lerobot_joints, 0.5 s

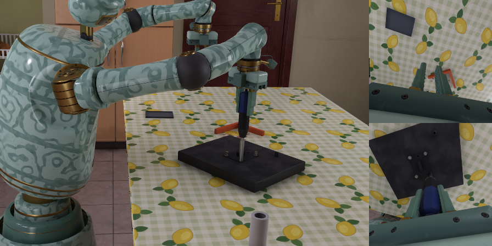R joints 124 25 -92 76 -119 122 -25, 610 -145 199, 0 0 -100, 57 -82 0, 31. L joints 139 55 -108 83 151 -126 -17, 570 380 232, 0 0 -100, 100 4 0, 20. Torso joints 163. Base. Camera 211 -1537 617, 15 94 -31, 99 -14 4
{"right_j1.pos": 123.6, "right_j2.pos": 25.4, "right_j3.pos": -91.8, "right_j4.pos": 76.2, "right_j5.pos": -119.2, "right_j6.pos": 122.0, "right_j7.pos": -25.0, "right_grip.pos": 28, "left_j1.pos": 139.3, "left_j2.pos": 54.8, "left_j3.pos": -107.5, "left_j4.pos": 82.6, "left_j5.pos": 150.9, "left_j6.pos": -125.7, "left_j7.pos": -17.0, "left_grip.pos": 18, "t1.pos": 162.7, "forward.pos": 0.0, "left.pos": 0.0, "turn_left.pos": 0.0}

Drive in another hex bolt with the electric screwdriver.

{"right_j1.pos": 123.2, "right_j2.pos": 25.5, "right_j3.pos": -91.7, "right_j4.pos": 76.4, "right_j5.pos": -119.3, "right_j6.pos": 121.7, "right_j7.pos": -24.8, "right_grip.pos": 19, "left_j1.pos": 139.2, "left_j2.pos": 54.7, "left_j3.pos": -107.5, "left_j4.pos": 82.5, "left_j5.pos": 150.9, "left_j6.pos": -125.7, "left_j7.pos": -17.0, "left_grip.pos": 18, "t1.pos": 162.4, "forward.pos": 0.0, "left.pos": 0.0, "turn_left.pos": 0.0}
